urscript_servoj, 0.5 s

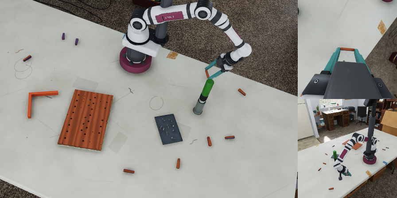R joints -97 56 74 -25 90 121, -57 387 53, 3 -44 -90, -78 -57 25, 46. Camera 1062 356 1255, -56 -13 -82, -37 92 11
servoj([-1.7003, 0.9859, 1.2955, -0.4371, 1.5739, 2.1093])
rq_move(109)

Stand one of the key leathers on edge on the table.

servoj([-1.7150, 1.1210, 1.1532, -0.6736, 1.5716, 2.3200])
rq_move(139)
